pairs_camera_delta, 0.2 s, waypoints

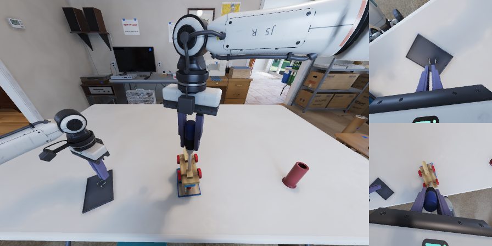R 17 61 366, 0 84 54, 94 19 -30, 30. L -329 211 500, 1 84 54, -93 -19 32, 8. Base. Camera 493, 0 -84 -54

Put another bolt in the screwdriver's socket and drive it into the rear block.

R: position x=+0 y=+6 z=+4 rotation rx=-0.3 ry=-0.1 rz=-0.2 grip=-30 | L: position x=+0 y=+1 z=+1 rotation rx=-0.1 ry=-0.4 rz=-0.2 grip=+1 | base forward=+0 left=+0 turn_left=+0.0
